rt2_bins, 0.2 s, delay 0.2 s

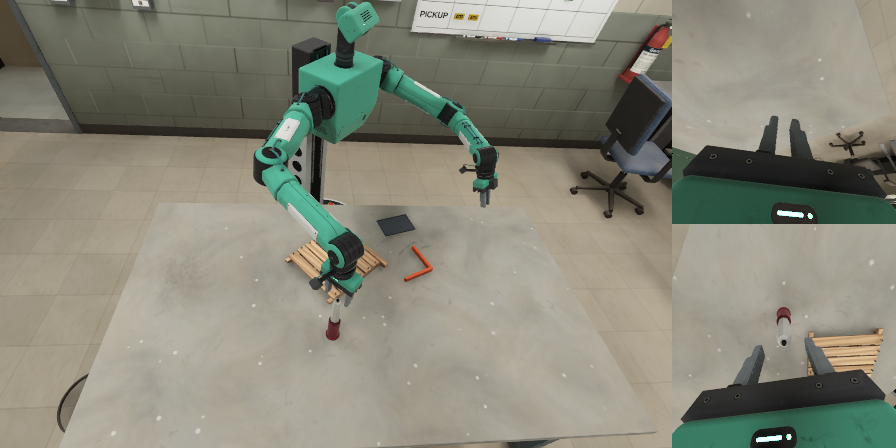R 592 -721 252, -1 -1 -100, -100 3 1, 60. L 777 76 169, 39 -7 -92, 19 98 1, 18. Base. Camera 860 -1198 1127, -37 58 -73, 80 60 8

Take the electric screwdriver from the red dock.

0 128 129 112 128 129 152 116 128 128 128 128 128 128 213 128 128 128
